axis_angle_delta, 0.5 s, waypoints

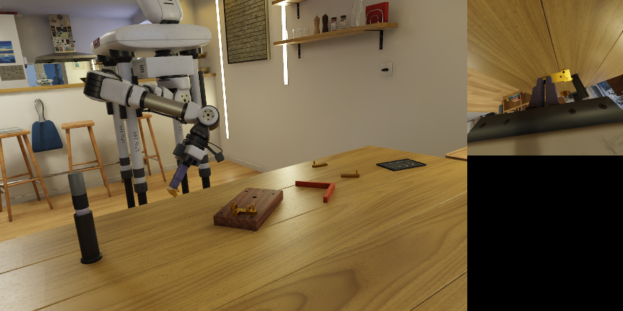R 655 -193 93, 5 -61 -79, 98 -10 14, 5. Base. Camera 1555 -511 399, -84 49 -24, 52 85 -7

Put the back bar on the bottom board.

position: 3.2 5.9 0.7; rotation: 0.47 -0.14 -0.87 35.6; gripper: 0.0
